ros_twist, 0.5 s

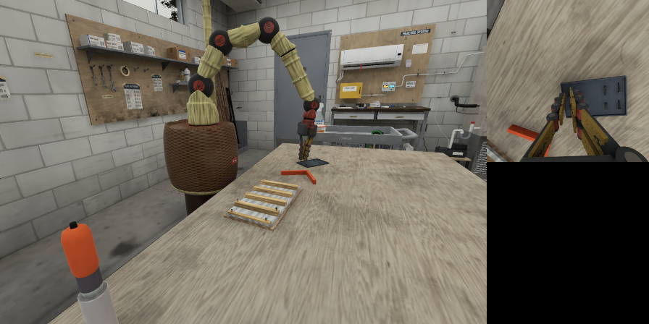R 515 220 803, -10 -9 -99, 74 66 -13, 10. Base. Camera 716 -967 1141, -41 86 -29, 91 42 -3

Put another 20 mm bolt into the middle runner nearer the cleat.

twist: {linear: {x: -0.002, y: -0.002, z: -0.034}, angular: {x: 0.00, y: 0.00, z: 0.02}}
gripper: {position: 0.010}
cmd_vel: {linear: {x: 0.000, y: 0.000}, angular: {z: 0.000}}
